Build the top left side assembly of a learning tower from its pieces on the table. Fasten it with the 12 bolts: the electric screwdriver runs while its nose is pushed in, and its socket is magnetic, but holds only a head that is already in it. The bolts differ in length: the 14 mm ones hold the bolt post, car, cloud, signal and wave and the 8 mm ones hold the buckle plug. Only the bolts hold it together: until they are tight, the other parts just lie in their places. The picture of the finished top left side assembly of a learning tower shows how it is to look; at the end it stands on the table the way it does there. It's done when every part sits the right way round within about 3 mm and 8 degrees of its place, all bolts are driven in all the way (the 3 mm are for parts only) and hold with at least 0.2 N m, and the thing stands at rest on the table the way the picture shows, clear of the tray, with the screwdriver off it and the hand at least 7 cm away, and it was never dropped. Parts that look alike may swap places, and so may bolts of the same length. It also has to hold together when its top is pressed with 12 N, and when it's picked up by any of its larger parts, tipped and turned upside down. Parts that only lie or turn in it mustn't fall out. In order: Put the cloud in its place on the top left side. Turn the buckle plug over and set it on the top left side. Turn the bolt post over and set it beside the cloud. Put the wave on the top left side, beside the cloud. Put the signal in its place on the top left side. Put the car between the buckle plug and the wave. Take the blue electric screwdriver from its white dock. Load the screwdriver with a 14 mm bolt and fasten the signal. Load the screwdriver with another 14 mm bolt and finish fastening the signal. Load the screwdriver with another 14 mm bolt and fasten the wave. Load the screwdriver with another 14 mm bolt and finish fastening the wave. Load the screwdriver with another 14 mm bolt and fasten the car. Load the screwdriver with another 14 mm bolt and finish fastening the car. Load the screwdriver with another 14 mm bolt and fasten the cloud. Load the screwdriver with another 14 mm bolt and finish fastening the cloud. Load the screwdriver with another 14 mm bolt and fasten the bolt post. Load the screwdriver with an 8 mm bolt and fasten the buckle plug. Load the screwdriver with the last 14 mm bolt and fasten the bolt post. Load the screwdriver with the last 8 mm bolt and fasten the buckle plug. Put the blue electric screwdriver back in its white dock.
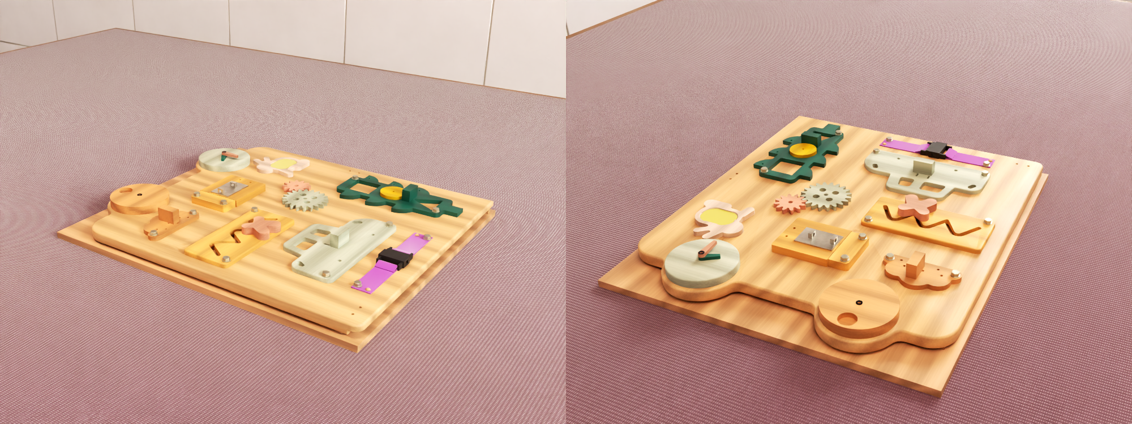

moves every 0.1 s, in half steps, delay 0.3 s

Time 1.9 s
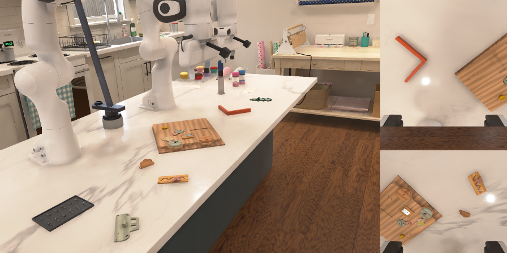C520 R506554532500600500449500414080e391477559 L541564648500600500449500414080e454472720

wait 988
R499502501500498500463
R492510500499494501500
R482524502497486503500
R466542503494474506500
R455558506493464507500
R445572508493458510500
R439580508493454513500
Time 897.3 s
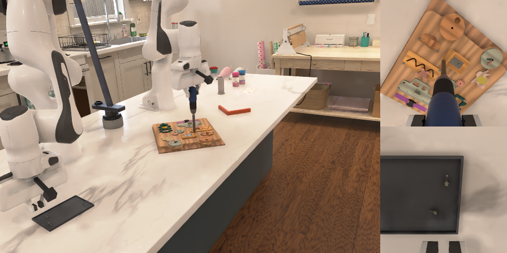C520 R384628461500600500438500421010e382485526 L498589596500600500432500427034e475478696

hold
L500510503
hold
hold
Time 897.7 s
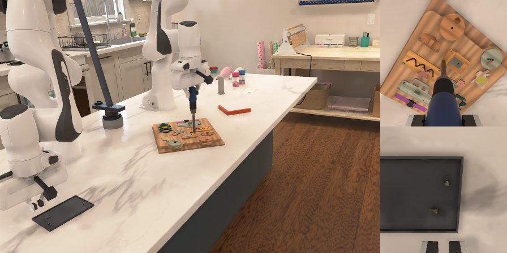C520 R384628461500600500438500421010e382485526 L498589596500600499432500427034e475478696

hold
hold
hold
hold
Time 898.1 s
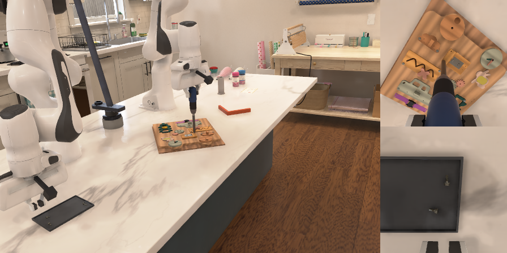C520 R384628461500600500438500421010e382485526 L498589597500600499432500427034e475478696

L500510500
hold
hold
hold
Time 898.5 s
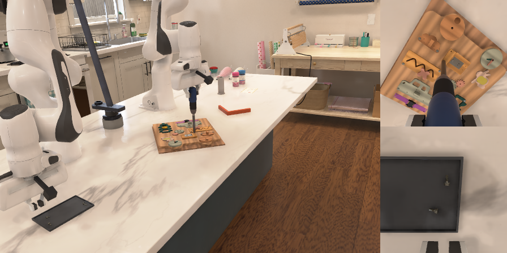C520 R384628461500600500438500421010e382485526 L498589597500600499432500427034e475478696

hold
hold
hold
hold
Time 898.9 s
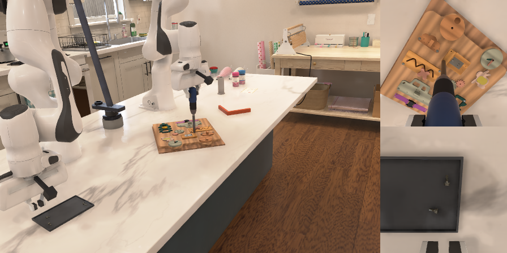C520 R384628461500600500438500421010e382485526 L498589596500600500432500427034e475478696

L500508503
hold
hold
hold
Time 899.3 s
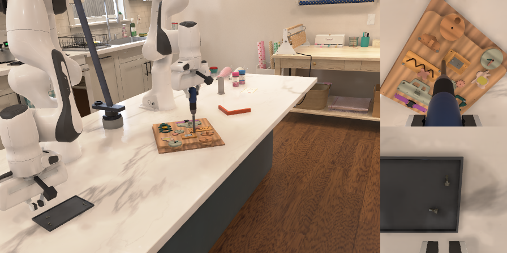C520 R384628461500600500438500421010e382485526 L498589596500600500432500427034e475478696

hold
L500510503
hold
L500508500
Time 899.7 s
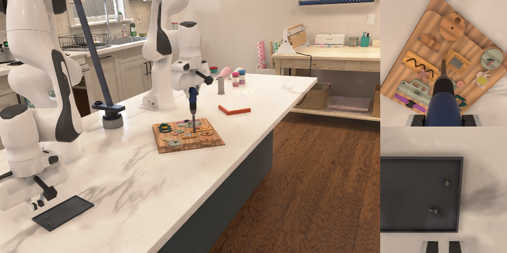C520 R384628461500600500438500421010e382485526 L498589596500600499432500427034e475478696

hold
hold
L500508503
hold
